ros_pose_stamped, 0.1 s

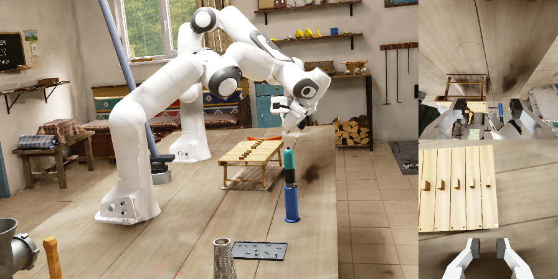R 519 150 158, -57 8 -82, 17 98 -2, 22. L 531 337 164, -5 -42 -91, 99 -11 0, 60. Camera 720 -1784 579, -26 94 -22, 97 24 -9
right_pose: {position: {x: 0.5195, y: 0.1503, z: 0.1583}, orientation: {x: -0.087, y: -0.949, z: -0.014, w: 0.302}}
right_gripper: {position: 0.0221}
left_pose: {position: {x: 0.5310, y: 0.3369, z: 0.1642}, orientation: {x: 0.728, y: 0.652, z: -0.160, w: 0.143}}
left_gripper: {position: 0.0601}

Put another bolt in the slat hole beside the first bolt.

right_pose: {position: {x: 0.5196, y: 0.1138, z: 0.1912}, orientation: {x: -0.153, y: -0.939, z: 0.010, w: 0.308}}
left_pose: {position: {x: 0.5310, y: 0.3370, z: 0.1643}, orientation: {x: 0.728, y: 0.652, z: -0.159, w: 0.143}}
